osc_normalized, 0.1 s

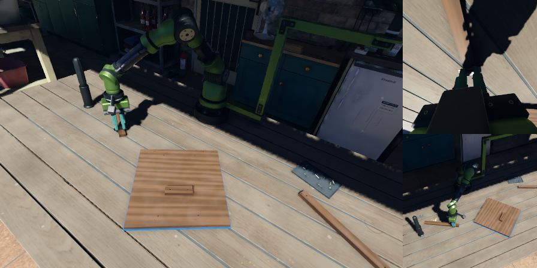R 357 -223 30, 0 0 -100, -83 55 0, 17. Camera 792 431 593, -67 -40 -62, -57 82 8

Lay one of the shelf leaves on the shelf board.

[-0.002, 0.006, 0.019, 0.000, 0.000, 0.000, 0.78]
